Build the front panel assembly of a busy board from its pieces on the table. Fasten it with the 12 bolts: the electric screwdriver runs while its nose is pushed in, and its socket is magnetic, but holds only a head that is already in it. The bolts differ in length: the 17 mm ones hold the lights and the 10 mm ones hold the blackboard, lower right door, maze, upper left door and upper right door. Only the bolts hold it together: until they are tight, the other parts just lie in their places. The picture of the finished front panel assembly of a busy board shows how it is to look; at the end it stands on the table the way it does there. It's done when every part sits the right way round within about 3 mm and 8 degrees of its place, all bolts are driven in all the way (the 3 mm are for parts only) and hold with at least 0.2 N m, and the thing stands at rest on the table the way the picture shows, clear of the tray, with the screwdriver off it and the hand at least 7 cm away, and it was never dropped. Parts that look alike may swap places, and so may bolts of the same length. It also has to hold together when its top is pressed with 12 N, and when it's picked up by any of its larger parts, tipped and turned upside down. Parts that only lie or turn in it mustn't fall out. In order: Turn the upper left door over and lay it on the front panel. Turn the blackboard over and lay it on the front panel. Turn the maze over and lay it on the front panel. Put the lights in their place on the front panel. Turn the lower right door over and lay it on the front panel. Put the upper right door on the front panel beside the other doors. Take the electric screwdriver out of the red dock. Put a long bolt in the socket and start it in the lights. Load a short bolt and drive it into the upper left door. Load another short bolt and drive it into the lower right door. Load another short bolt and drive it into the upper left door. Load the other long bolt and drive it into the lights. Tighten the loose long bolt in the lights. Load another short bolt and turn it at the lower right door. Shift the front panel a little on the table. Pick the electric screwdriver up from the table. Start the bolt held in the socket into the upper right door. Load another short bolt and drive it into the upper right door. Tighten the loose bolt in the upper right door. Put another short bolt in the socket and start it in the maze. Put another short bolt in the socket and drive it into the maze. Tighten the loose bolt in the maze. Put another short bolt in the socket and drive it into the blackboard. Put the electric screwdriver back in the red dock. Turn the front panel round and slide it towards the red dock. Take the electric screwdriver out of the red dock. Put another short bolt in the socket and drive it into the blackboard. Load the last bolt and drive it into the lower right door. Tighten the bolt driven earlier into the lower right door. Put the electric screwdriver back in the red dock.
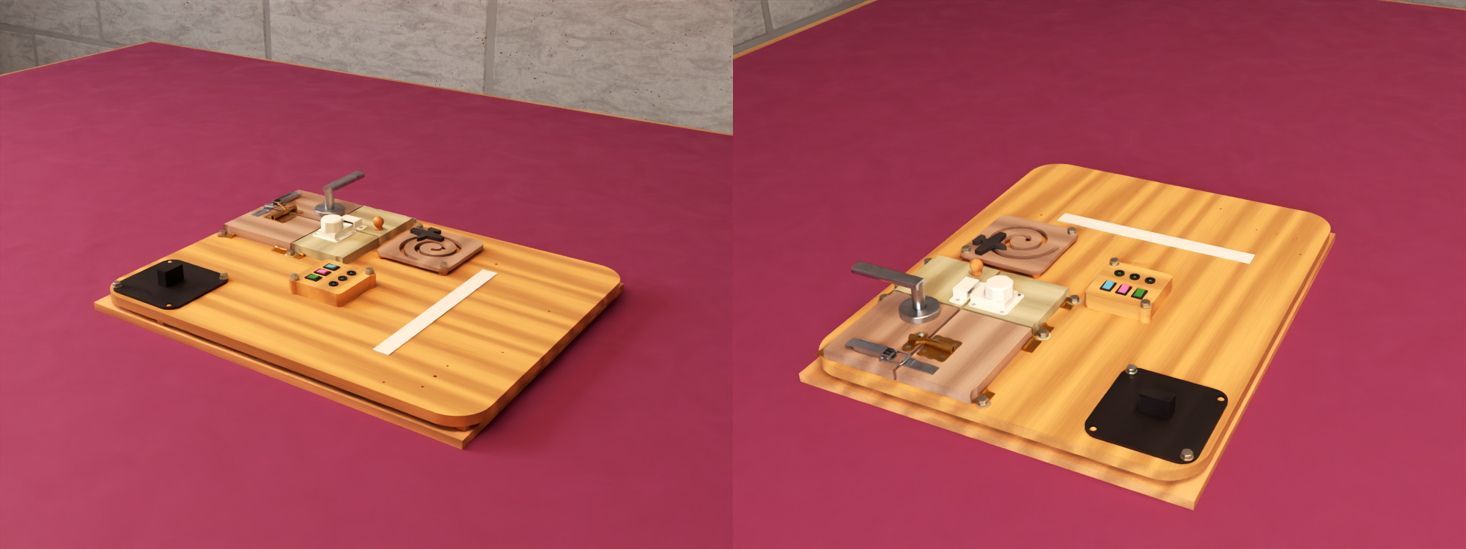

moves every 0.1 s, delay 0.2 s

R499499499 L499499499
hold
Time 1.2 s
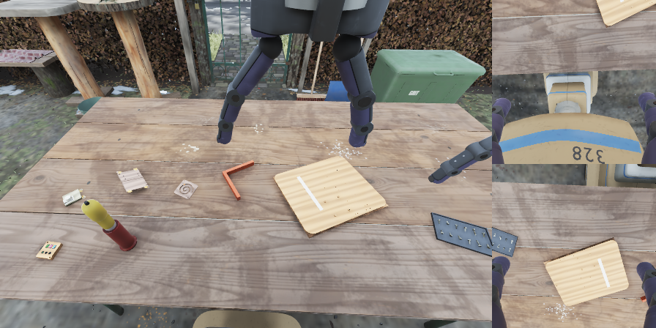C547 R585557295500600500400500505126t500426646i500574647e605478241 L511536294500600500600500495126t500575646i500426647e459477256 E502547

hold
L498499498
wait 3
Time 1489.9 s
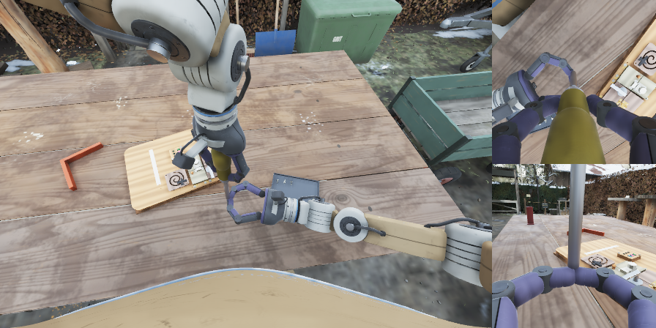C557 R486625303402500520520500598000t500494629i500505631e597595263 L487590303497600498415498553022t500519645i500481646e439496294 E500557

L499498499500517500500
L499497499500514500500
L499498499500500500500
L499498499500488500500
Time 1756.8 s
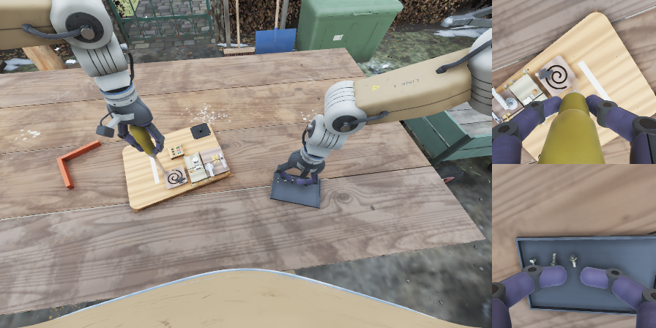C557 R535642324488599503595512470012t500485630i500514630e580535304 L435607331497599489402499519021t500519645i500482646e404520300 E500557

hold
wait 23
L500500499
L500501499e504497501
hold
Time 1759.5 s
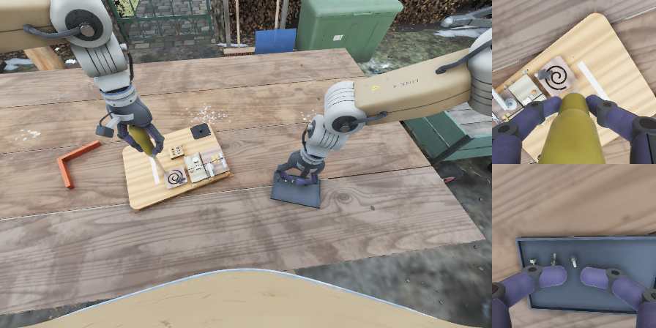C557 R535642324488599503595512470012t500485630i500514630e580535304 L435607331497599489402499519021t500519645i500482646e403523300 E500557

L501502498e504497501
hold
L500502499e504498501
L500502499
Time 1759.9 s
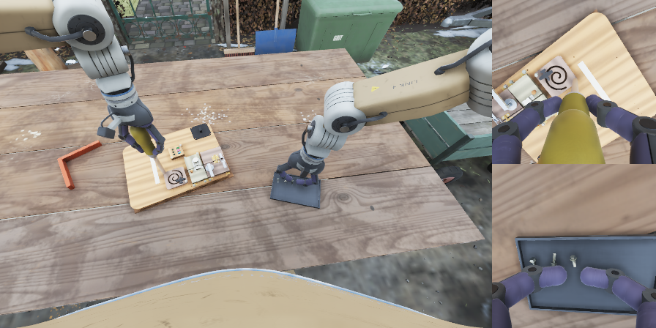C557 R535643324488599503595512470012t500485630i500514630e580536304 L435608331497599489402499519021t500519645i500482646e403521300 E500557

L500502498
hold
hold
hold
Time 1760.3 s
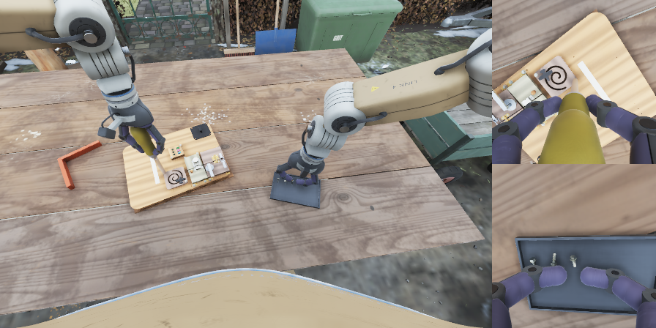C557 R535643324488599503595512470012t500485630i500514630e580536304 L435608331497599489402499519021t500519645i500482646e404520300 E500557

hold
hold
hold
hold
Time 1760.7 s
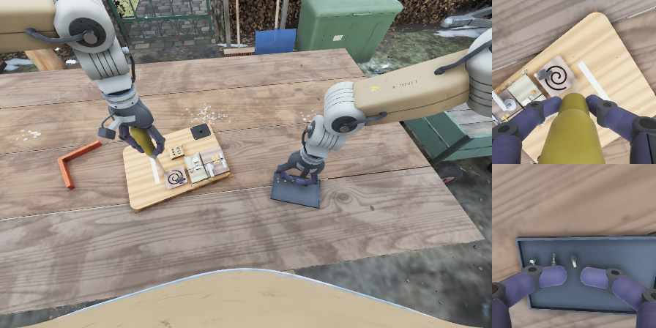C557 R535643324488599503595512470012t500485630i500514630e580536304 L435608331497599489402499519021t500519645i500482646e404520300 E500557

hold
hold
hold
hold
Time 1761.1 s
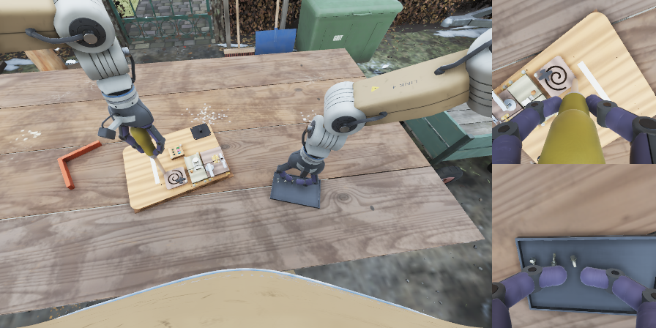C557 R535643324488599503595512470012t500485630i500514630e580536304 L435608331497599489402499519021t500519645i500482646e404520300 E500557

L500500499e504498500
L500498499
L500497498e504495500
L500497498
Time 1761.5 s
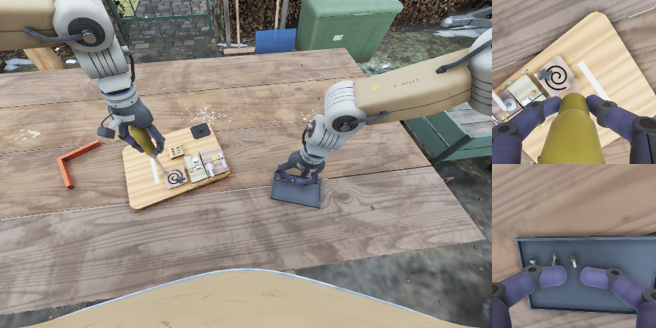C557 R535641324488599503595512470012t500485630i500514630e580535304 L435607331497599489402499519021t500519645i500482646e404519300 E500557

hold
hold
hold
hold
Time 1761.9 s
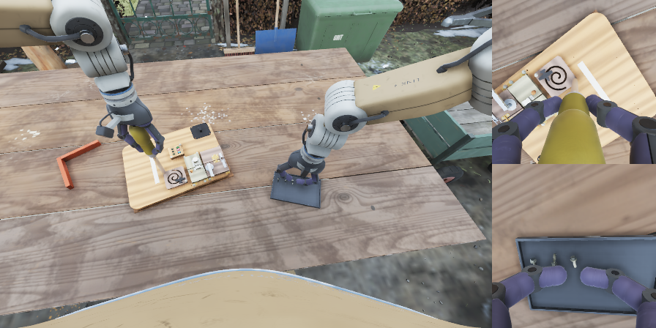C557 R535642324488599503595512470012t500485630i500514630e580535304 L435607331497599489402499519021t500519645i500482646e404517300 E500557

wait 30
Lt500475489i500537479
Lt500481493i500530485
Lt500488496i500521491
L500497499t500493498i500514495
Lt500495498i500510496
L500497499t500496499i500508497
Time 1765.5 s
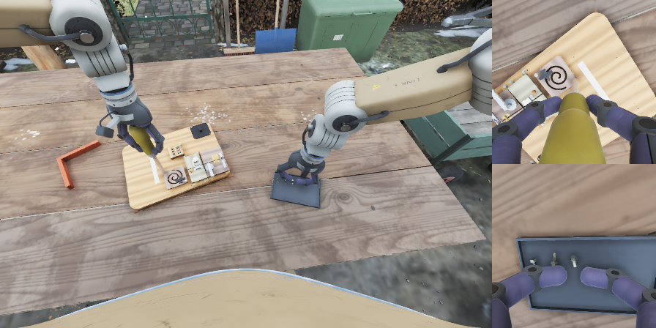C557 R535642324488599503595512470012t500485630i500514630e580535304 L435607331497599489402499519021t500519646i500481646e404517300 E500557

L501496498t500497499i500506498
Lt500497499i500504498
L500497498502500500500t500497499i500503499
L500497498503500499500t500498499i500502499
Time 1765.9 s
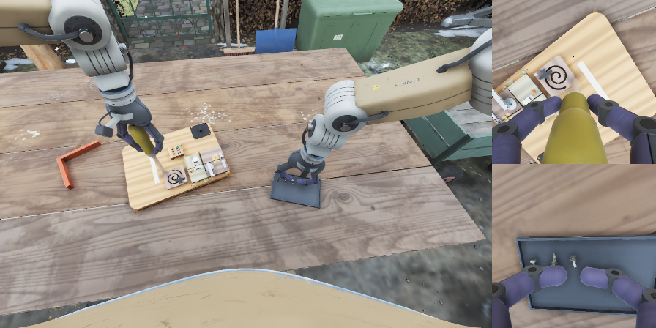C557 R535642324488599503595512470012t500485630i500514630e580535304 L435607331497599489402499519024t500521646i500481646e404517299 E500557

L500498498503500499500
L501498499504500499500i500502499
L501498498i500502500e498497499
L500499498
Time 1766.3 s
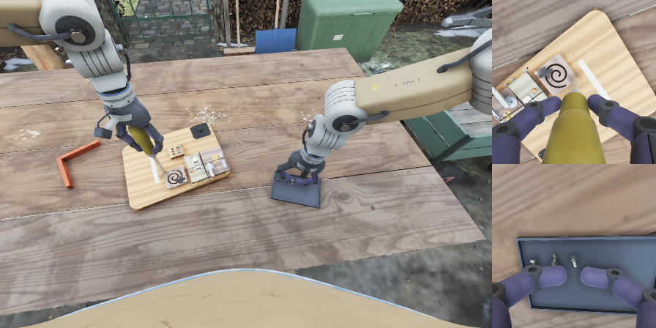C557 R535642324488599503595512470012t500485630i500514630e580535304 L435606331498600492402500519025t500521646i500480646e402517299 E500557

L500500498501500500500i500502500
L501501499t500499500
L501501499500500500500
L500501499
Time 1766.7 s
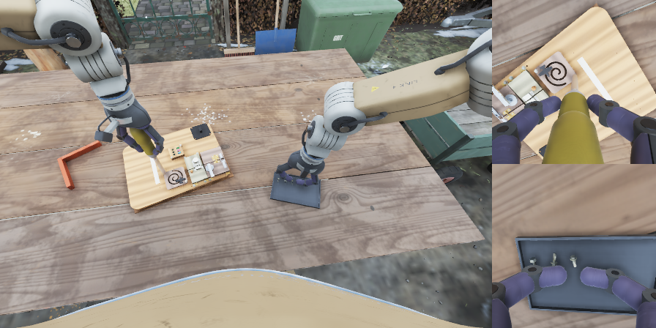C557 R535643324488599503595512470012t500485630i500514630e580536304 L435607331499600495402500519025t500521646i500480647e401517298 E500557

hold
L500500498
Li500501500
hold
hold
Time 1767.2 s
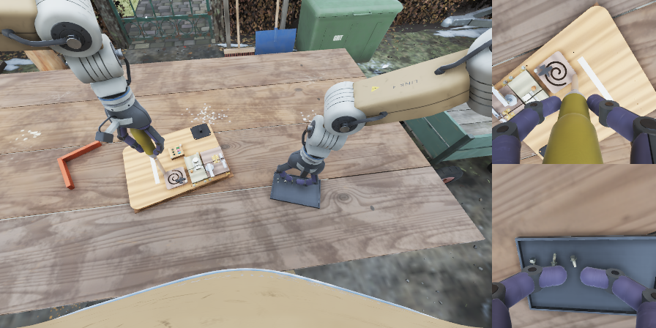C557 R535642324488599503595512470012t500485630i500514630e580536304 L435608331499600495402500519025t500521646i500480647e401517298 E500557

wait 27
L500501499
Lt500499500i500501500
Lt500502500i500498500
L500500498t500503500i500497500
hold
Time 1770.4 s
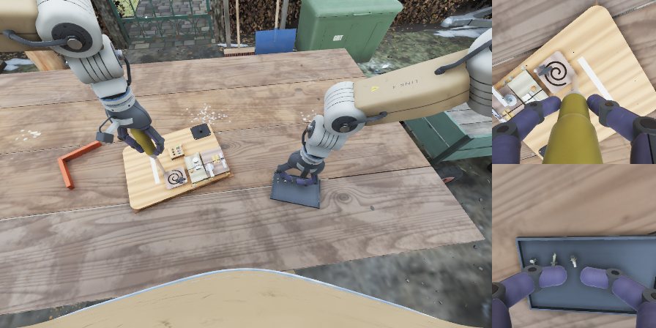C557 R535642324488599503595512470012t500485630i500514630e580536304 L435608331499600495402500519025t500521646i500479647e401517298 E500557

hold
Lt500503500i500497500
L500500499501500500500
L500500500502500500500t500503500i500497500
L501500501503500500500
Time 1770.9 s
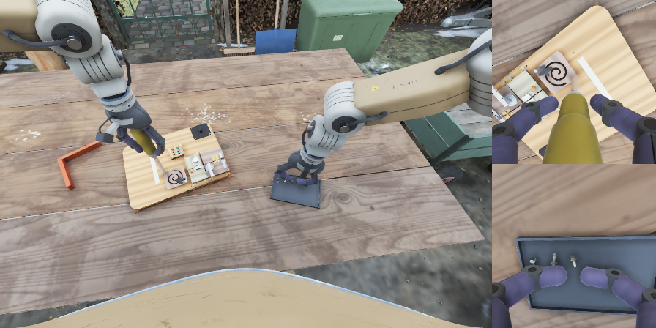C557 R535642324488599503595512470012t500485630i500514630e580536304 L435608331499600495402500519033t500525646i500476647e401517298 E500557

L501500501503500499500
L500500500503500499500
L500500500
L500500499501500500500
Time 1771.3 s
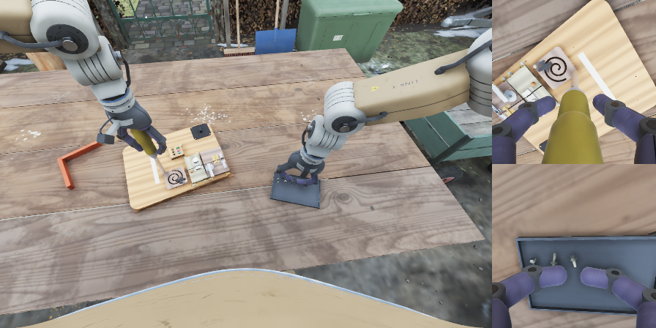C557 R535642324488599503595512470012t500485630i500514630e580536304 L435608332500600499402500519038t500527646i500473647e399517298 E500557

hold
hold
Lt500497500i500503500
Lt500495500i500506500
Lt500495500
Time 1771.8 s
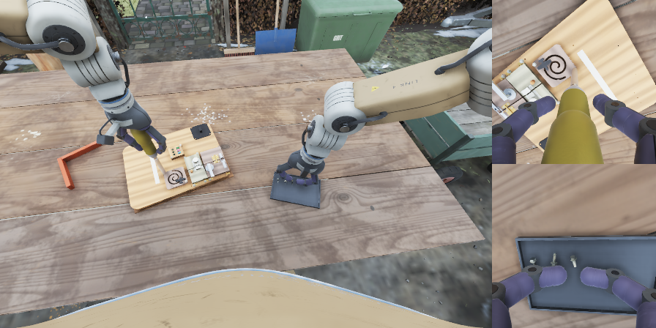C557 R535642324488599503595512470012t500485630i500514630e580536304 L435608332500600501402500519038t500527646i500473647e399517297 E500557

Lt500495500i500506500
Lt500495500i500506500
Lt500498499i500504498
Lt500486495i500522491
Lt500475488i500537480
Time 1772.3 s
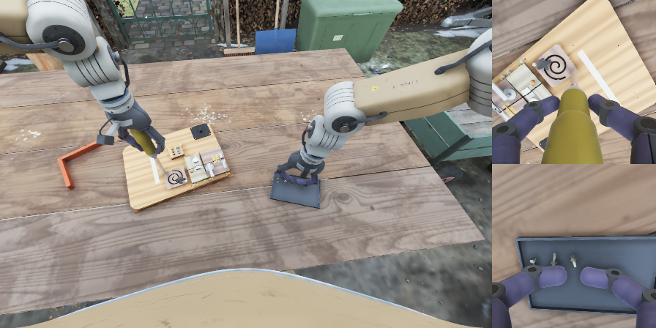C557 R535642324488599503595512470012t500485630i500514630e580536304 L435608332500600501402500519027t500522646i500478647e399517297 E500557

Lt500469484i500544473
hold
Lt500470484
hold
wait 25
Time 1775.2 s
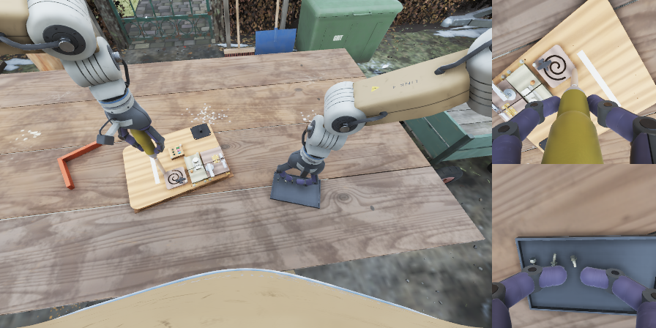C557 R535642324488599503595512470012t500485630i500514630e580536304 L435608332500600501402500519022t500520645i500481646e399517297 E500557

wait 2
Lt500472486i500541475
Lt500477490i500534482
Lt500483494i500526489
L500499499t500490497i500517494
L500497499t500492498i500513496
L500496499t500494498i500510497
Lt500495498i500508497
L501496498t500496499i500507498
Lt500497499i500506498
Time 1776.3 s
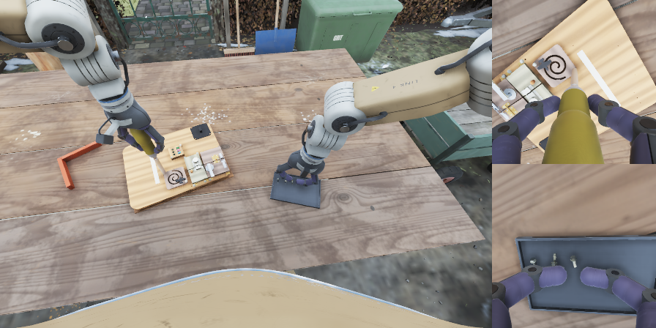C557 R535642324488599503595512470012t500485630i500514630e580535304 L435608332500600500402500519025t500521646i500480647e399517297 E500557

L501497499499500501500i500505498
L500497499498500501500t500497499i500504498
Li500504499
L500498499498500500500
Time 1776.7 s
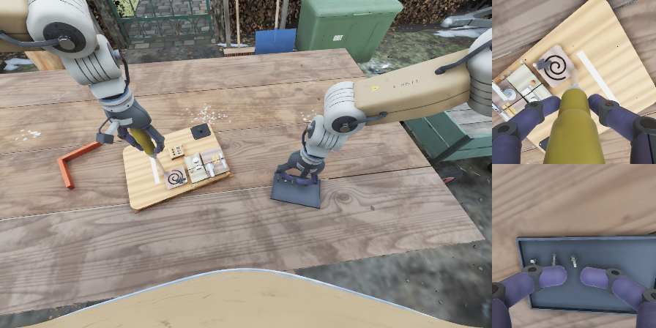C557 R535642324488599503595512470012t500485630i500514630e580535304 L435607332499600499402499519026t500522646i500479647e399517297 E500557

Lt500498499i500503499
L501499499
L501500499
hold
